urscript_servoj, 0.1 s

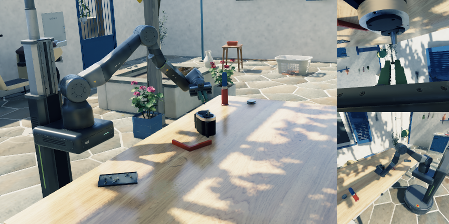R joints -62 68 65 -62 92 -39, 530 394 929, 61 -73 -31, 78 62 6, 8. Torso joints 455. Base. Camera 1391 -1274 1441, -52 80 -29, 85 53 -5
servoj([-1.0759, 1.1876, 1.1393, -1.0763, 1.6138, -0.6782])
rq_move(236)
set_torso([0.455])
set_base([0.000, 0.000, 0.0000])

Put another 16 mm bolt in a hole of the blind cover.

servoj([-1.0951, 1.2594, 1.0519, -1.1219, 1.6624, -0.7351])
rq_move(254)
set_base([0.000, 0.000, 0.0001])
